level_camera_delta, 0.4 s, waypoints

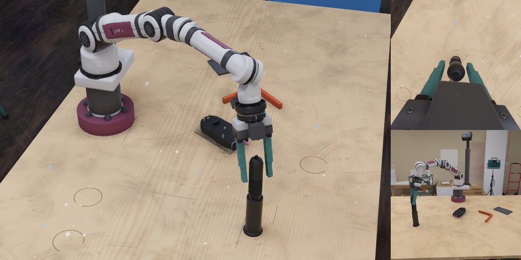R 130 975 1120, 11 95 -29, -96 3 -26, 48. Camera 1160, -1 60 80, 100 1 0

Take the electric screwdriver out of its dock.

R500549500504500504500
